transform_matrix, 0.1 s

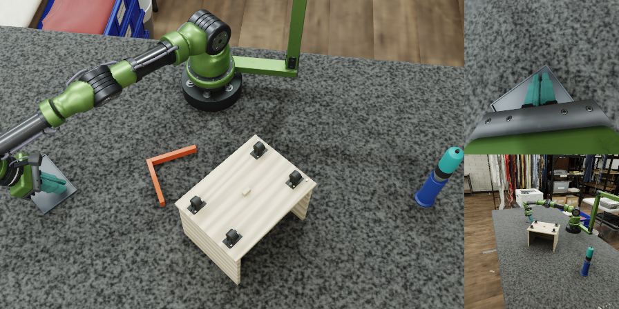R 373 -325 22, -23 53 -82, 91 41 0, 6. Camera 894 192 1108, -52 -8 -85, -13 99 -1
matrix: -0.336 0.912 -0.234 0.373 0.746 0.410 0.526 -0.325 0.575 0.002 -0.818 0.022; gripper: 0.006

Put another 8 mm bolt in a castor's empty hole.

matrix: -0.380 0.890 -0.253 0.376 0.731 0.457 0.506 -0.317 0.566 0.007 -0.824 0.034; gripper: 0.000
